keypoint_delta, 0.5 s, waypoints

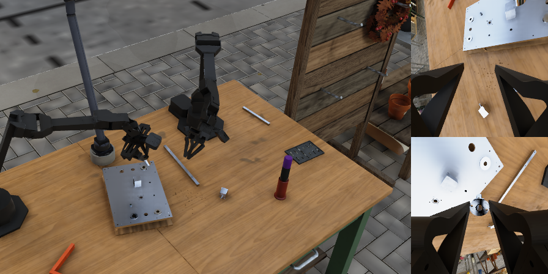R -140 1271 1445, 31 93 19, 41 -31 86, 27. L 21 1257 1447, -38 72 -58, -25 52 82, 46. Camera 2194, 4 63 78, 100 -7 0

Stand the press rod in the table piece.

R445541559441503463414531455 L543539505540509481469484503
